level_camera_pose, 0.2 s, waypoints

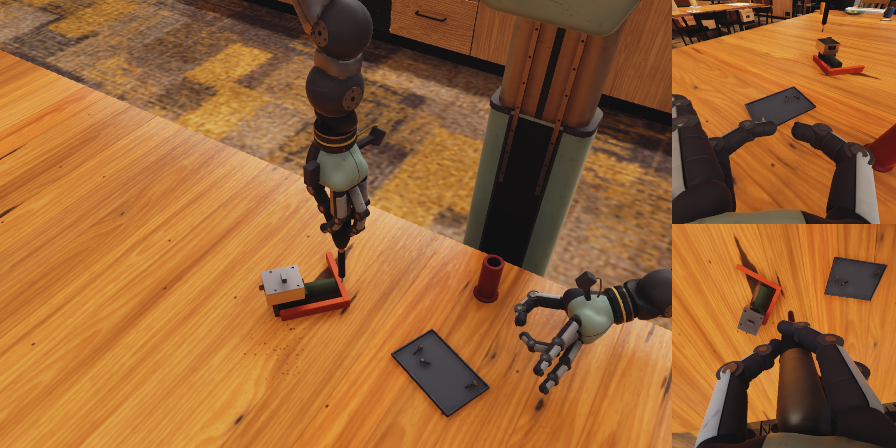R 1 655 710, 0 100 1, 72 1 -69, 25, tips 0 -10 144, 23 2 146, 0 33 146, -23 -1 145. L 302 825 620, -94 33 -6, -4 8 100, 15, tips 0 17 129, 23 -101 131, 0 -15 131, -23 -102 129. Base. Camera 1679, 0 69 73, 100 0 0
R500664428500600501572501431025t500500500i500500500m500500500r500500500 L576706405406533494496508600015t500500500i500500500m500500500r500500500 B500500500

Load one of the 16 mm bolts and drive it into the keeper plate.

R489664433499600502572502431011t500517492i500499500m500475492r500499499 L583706404413549496502511599015i500498498
